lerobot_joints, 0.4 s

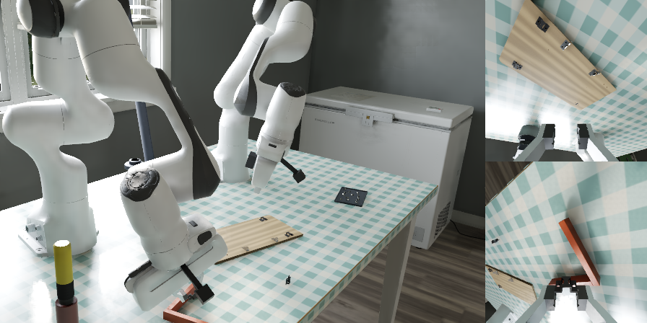R joints -27 18 16 138 38 32 -26, 537 -409 87, 6 40 -91, -31 -86 -40, 23. L joints -20 27 63 128 -15 47 -102, 428 -12 168, -23 -10 -97, 43 -90 -1, 25. Camera 1085 -1031 635, -55 78 -31, 81 59 5
{"right_j1.pos": -26.6, "right_j2.pos": 17.9, "right_j3.pos": 16.4, "right_j4.pos": 137.9, "right_j5.pos": 37.7, "right_j6.pos": 32.0, "right_j7.pos": -25.8, "right_grip.pos": 28, "left_j1.pos": -19.8, "left_j2.pos": 26.9, "left_j3.pos": 62.7, "left_j4.pos": 127.5, "left_j5.pos": -14.9, "left_j6.pos": 47.1, "left_j7.pos": -102.1, "left_grip.pos": 31}

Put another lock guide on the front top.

{"right_j1.pos": -31.7, "right_j2.pos": 16.0, "right_j3.pos": 23.5, "right_j4.pos": 140.0, "right_j5.pos": 49.4, "right_j6.pos": 39.4, "right_j7.pos": -47.2, "right_grip.pos": 22, "left_j1.pos": -16.4, "left_j2.pos": 34.9, "left_j3.pos": 65.1, "left_j4.pos": 114.6, "left_j5.pos": -16.1, "left_j6.pos": 58.1, "left_j7.pos": -115.2, "left_grip.pos": 31}
